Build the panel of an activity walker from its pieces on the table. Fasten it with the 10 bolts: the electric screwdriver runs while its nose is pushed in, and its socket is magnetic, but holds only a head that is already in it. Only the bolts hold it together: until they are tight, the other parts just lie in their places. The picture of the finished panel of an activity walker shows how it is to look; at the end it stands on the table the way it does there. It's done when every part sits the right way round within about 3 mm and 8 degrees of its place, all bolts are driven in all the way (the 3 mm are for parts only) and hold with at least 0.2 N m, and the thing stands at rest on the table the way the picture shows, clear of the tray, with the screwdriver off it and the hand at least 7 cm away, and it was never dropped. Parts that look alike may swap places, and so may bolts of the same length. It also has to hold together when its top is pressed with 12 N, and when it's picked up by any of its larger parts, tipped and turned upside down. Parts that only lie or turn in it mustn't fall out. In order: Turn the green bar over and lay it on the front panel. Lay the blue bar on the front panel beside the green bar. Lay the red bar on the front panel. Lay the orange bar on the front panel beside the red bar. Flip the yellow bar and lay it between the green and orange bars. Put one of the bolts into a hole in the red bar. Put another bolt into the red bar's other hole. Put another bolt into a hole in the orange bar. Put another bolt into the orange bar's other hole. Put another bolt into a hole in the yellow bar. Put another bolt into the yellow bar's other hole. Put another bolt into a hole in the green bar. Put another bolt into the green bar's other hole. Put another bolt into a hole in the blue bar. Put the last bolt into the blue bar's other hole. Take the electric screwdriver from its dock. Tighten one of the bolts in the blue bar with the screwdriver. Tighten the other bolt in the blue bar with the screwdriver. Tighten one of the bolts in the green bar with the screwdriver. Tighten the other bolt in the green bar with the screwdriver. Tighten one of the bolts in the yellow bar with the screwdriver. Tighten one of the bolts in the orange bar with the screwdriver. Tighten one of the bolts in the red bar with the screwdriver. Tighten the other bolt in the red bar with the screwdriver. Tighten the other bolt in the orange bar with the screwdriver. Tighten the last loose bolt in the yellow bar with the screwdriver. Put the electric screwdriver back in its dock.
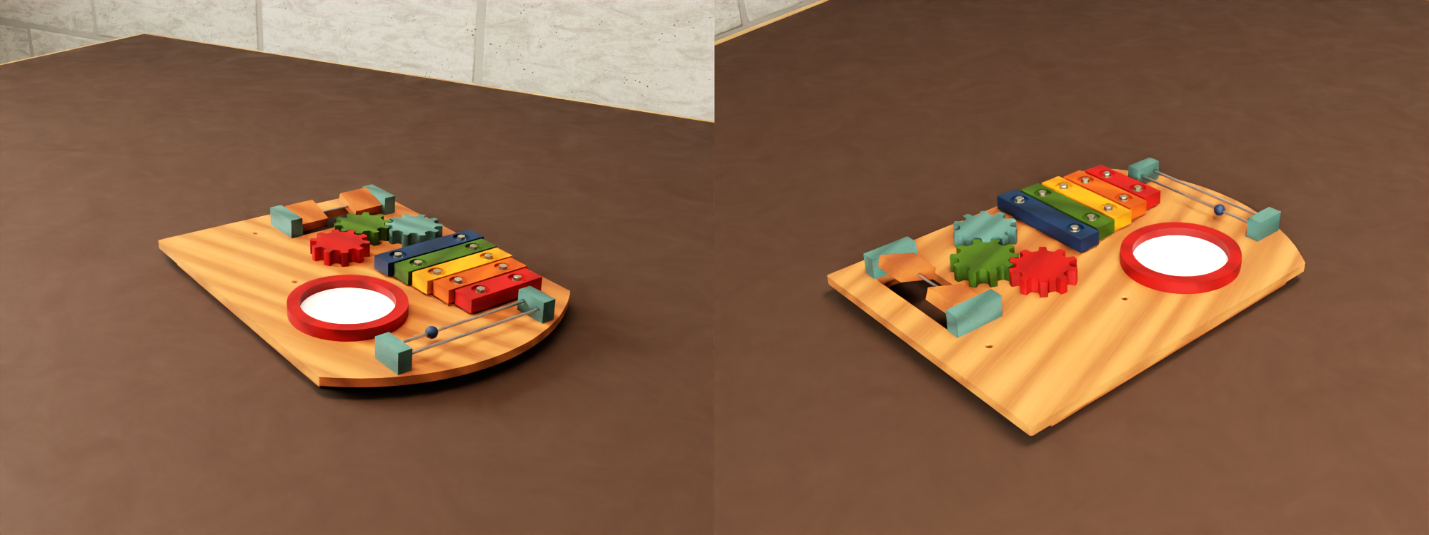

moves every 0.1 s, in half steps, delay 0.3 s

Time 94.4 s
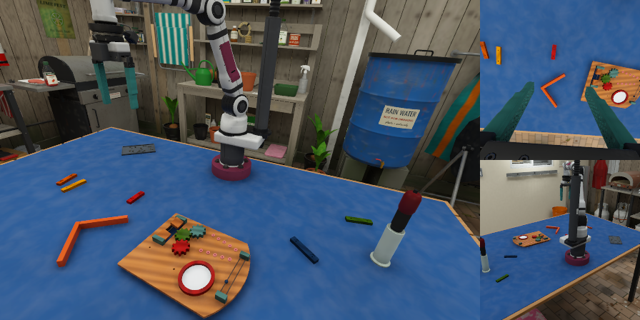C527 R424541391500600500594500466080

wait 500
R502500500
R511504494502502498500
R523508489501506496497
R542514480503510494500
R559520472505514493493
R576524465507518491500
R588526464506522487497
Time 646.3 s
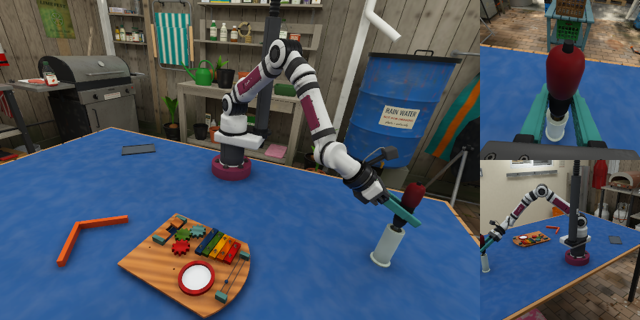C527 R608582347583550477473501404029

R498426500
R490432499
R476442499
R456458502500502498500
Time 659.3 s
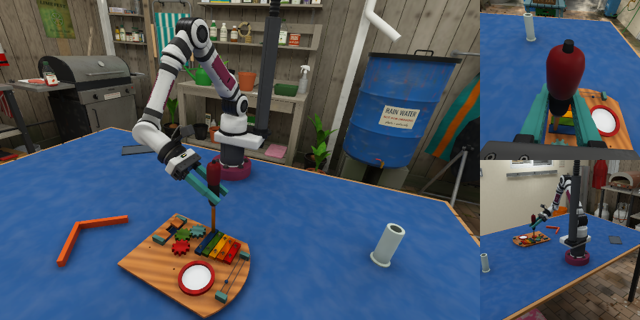C527 R495583355579549464458501409029

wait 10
R502502500
R502500500
R500498500
R500498500
R500498500
hold
hold
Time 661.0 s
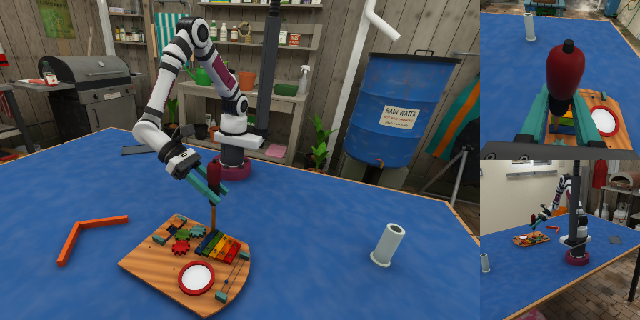C527 R495583355579549464458501409029

hold
hold
hold
hold
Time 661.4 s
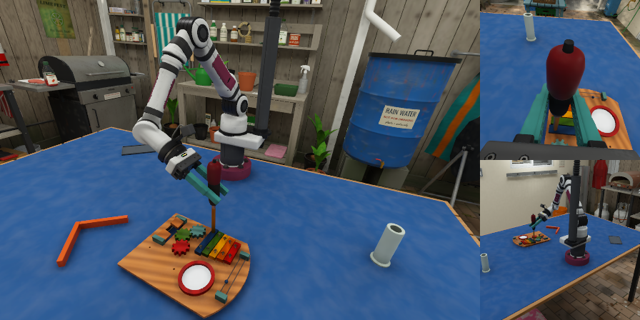C527 R495583355579550464458501409029

hold
hold
hold
hold
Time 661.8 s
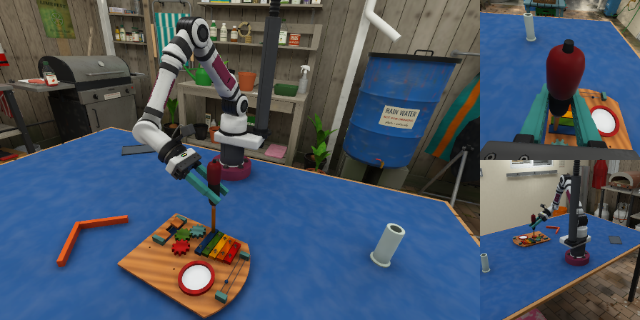C527 R495583355579550464458501409029

hold
R500500500
R500502500
R500504500
hold
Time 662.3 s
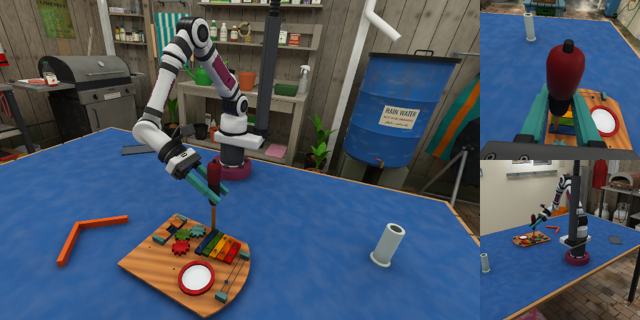C527 R495583355579550464458501409029

R500504500
hold
R500504500
hold
hold
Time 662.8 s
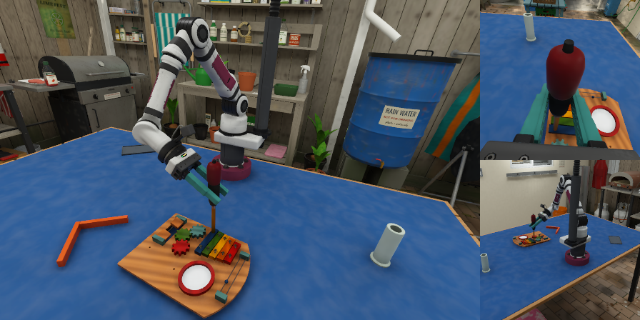C527 R495583355579549464458501409029

hold
R502506500
hold
R500502500
R500502500
R500506500
hold
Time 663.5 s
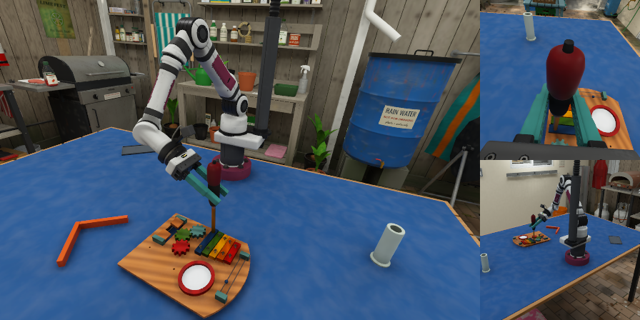C527 R495584355579550464458501409029

hold
hold
hold
hold
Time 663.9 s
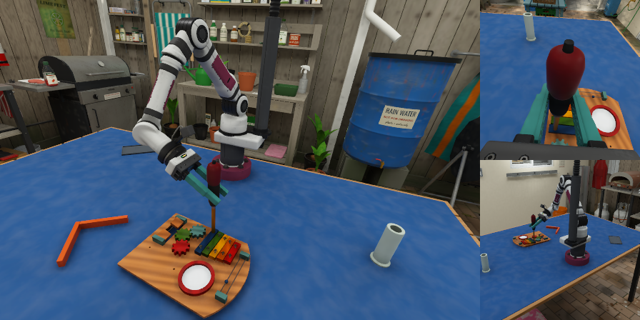C527 R495584355579549464458501409029

hold
hold
hold
hold
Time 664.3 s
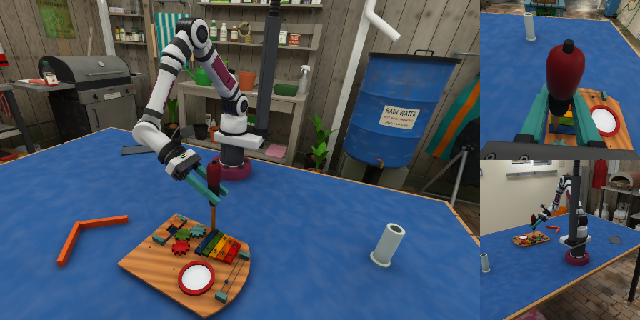C527 R495584355579549464458501409029

hold
R500506500
hold
R502504500
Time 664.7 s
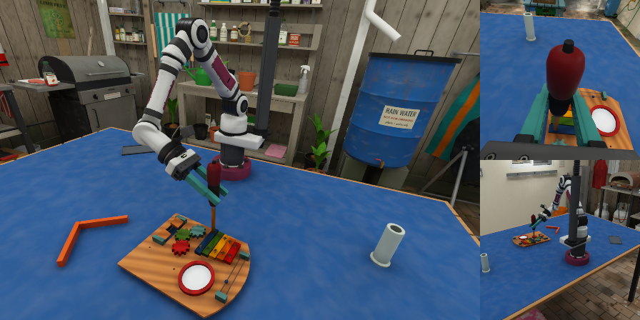C527 R495584355579549464458501409029

hold
hold
hold
hold
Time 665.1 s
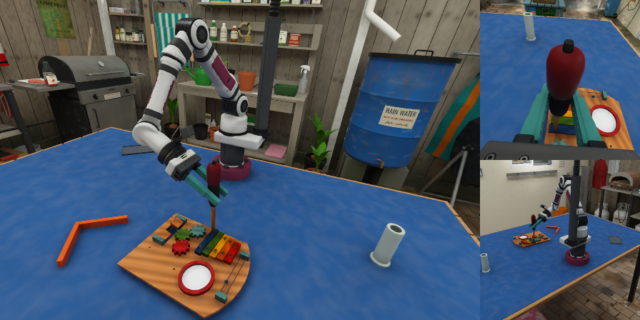C527 R495584355579549464458501409029

hold
hold
hold
R500504500
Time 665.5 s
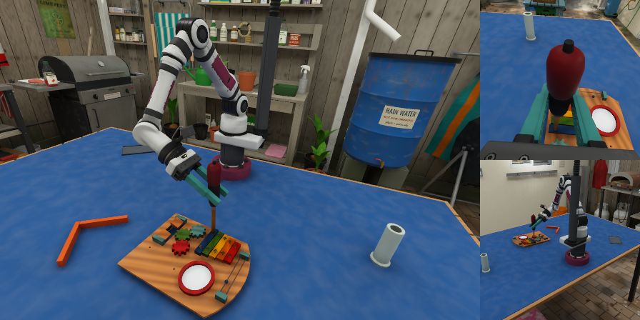C527 R495584355579550464458501409029

hold
hold
hold
hold
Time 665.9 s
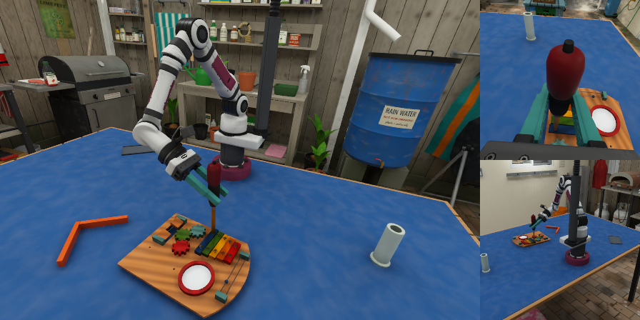C527 R495584355579549464458501409029

R500506500
hold
hold
hold
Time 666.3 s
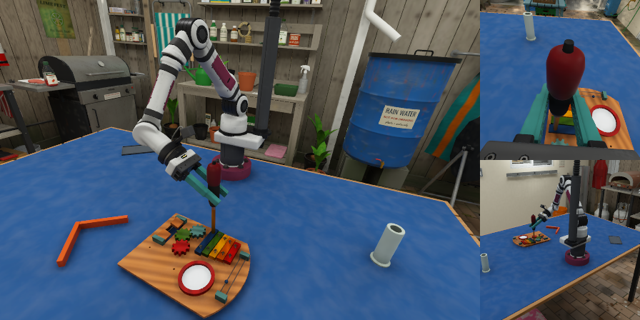C527 R495584355579549464458501409029

hold
hold
hold
hold
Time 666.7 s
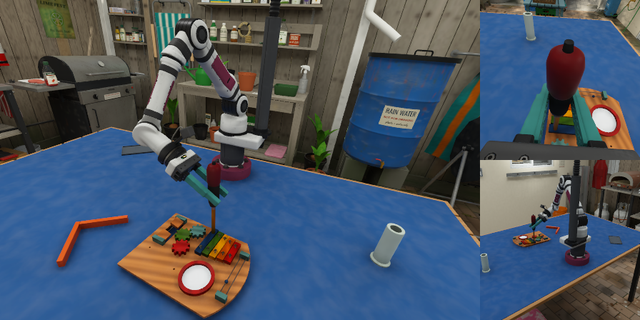C527 R495584355579549464458501409029

hold
hold
hold
R500504500
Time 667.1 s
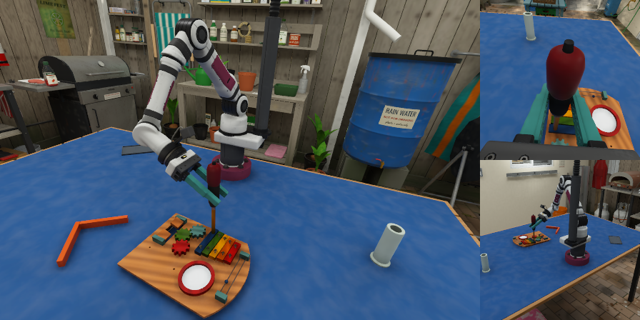C527 R495584355579549464459501409029

hold
R500506500
hold
R500504500
hold
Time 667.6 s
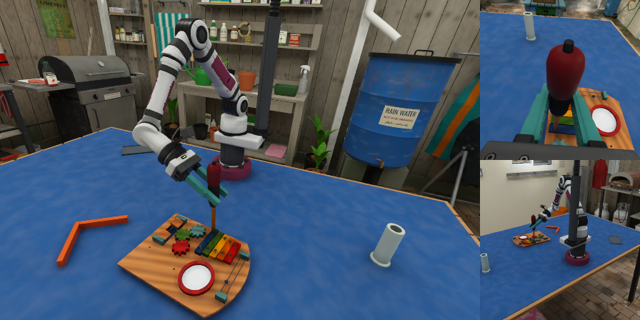C527 R495584355579549464458501409029

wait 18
R500502500
R500502498502500500500
R497502490508500497500
R492502485513500494500
R489502477519500491500
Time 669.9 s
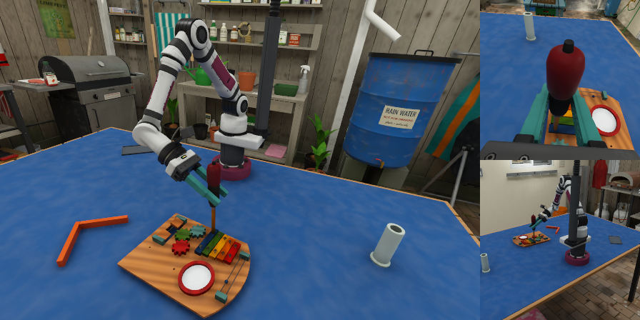C527 R495584355579549464458501409029

R488506469525502489500
R485508466527502488500
R485508466526502486500
R487510467523504489500
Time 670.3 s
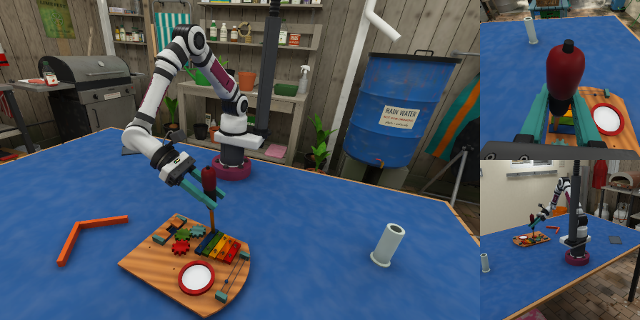C527 R493584351583549472460516410029

R490508471519504491500
R493506481511502494500
R496500488503502495500
R497492494
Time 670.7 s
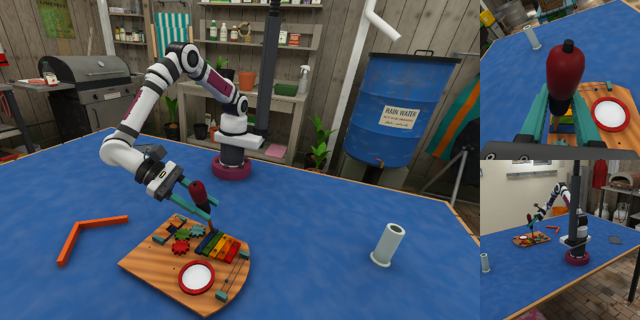C527 R490586344587546482462539416029

R498484498492504503500
R501478504483508508500
R501474504472512516500
R495476497461516524500
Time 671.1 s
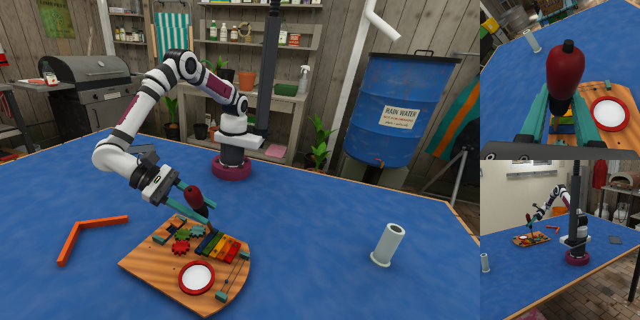C527 R489585342588545483463542417029

R493482491457518526500
R495492491468514518500
R495500495481508511500
hold
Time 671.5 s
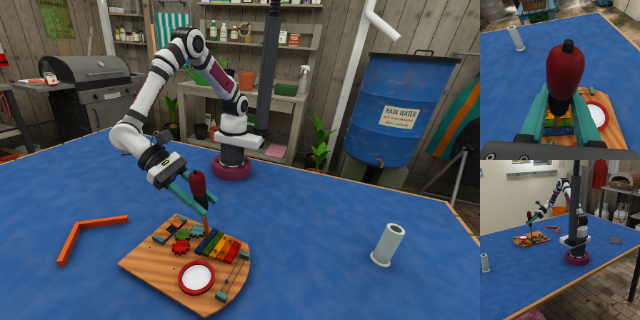C527 R489581342578549462449515415029

hold
R500498500500500500500
hold
hold
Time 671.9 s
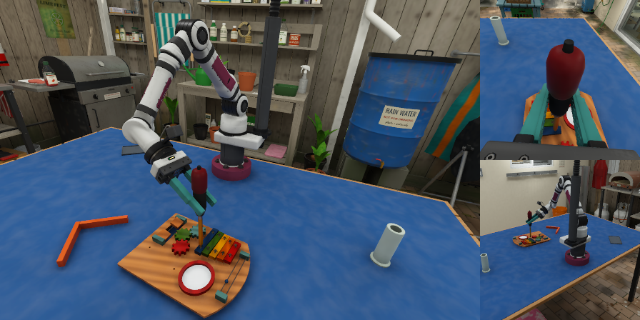C527 R488580341572550452444501417029

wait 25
R500502500
hold
R500504500500498500500
hold
R500502500
hold
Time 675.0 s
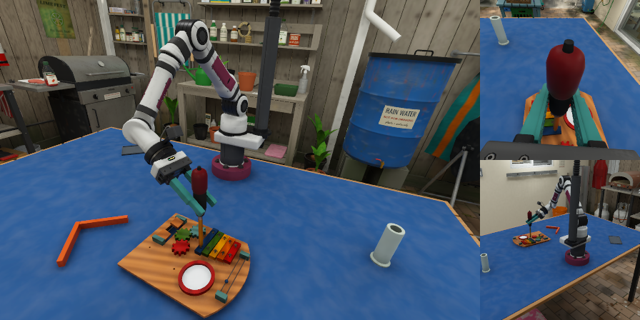C527 R488581341572549452444501417029

R500502500
R500504500
hold
R500502502
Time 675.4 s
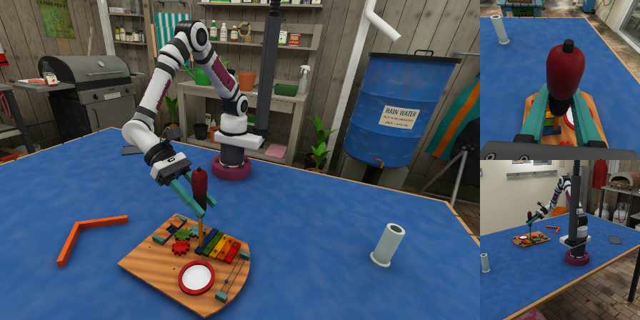C527 R488581341573549452445501417029

hold
R500504500
R500504500
hold
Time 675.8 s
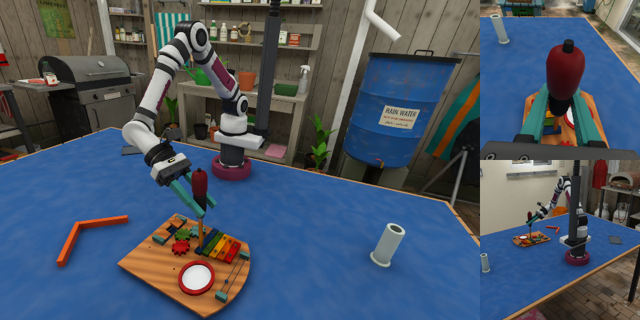C527 R488582341572550452445501417029

hold
R500504500
hold
hold
hold
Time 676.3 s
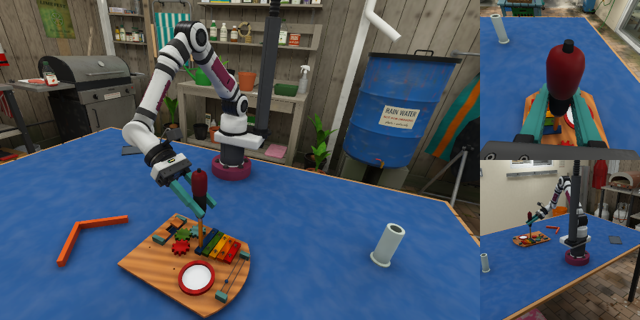C527 R488582341573549452445501417029

R502504500
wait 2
R500504502
hold
R502504500500500500500
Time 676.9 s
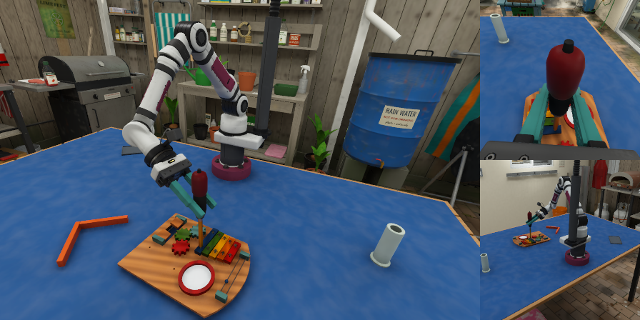C527 R488582341572550452445500417029

hold
R500504500
hold
hold
